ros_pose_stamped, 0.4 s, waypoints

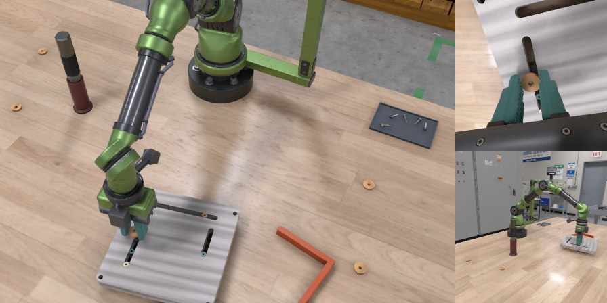R 513 69 63, 0 0 -100, -18 98 0, 24. Camera 917 466 957, -57 -28 -77, -44 90 1
pose: {position: {x: 0.5131, y: 0.0691, z: 0.0632}, orientation: {x: -0.088, y: 0.996, z: -0.002, w: 0.001}}
gripper: {position: 0.0242}

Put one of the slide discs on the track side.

pose: {position: {x: 0.5166, y: 0.0758, z: 0.0535}, orientation: {x: -0.097, y: 0.995, z: -0.002, w: 0.001}}
gripper: {position: 0.0204}
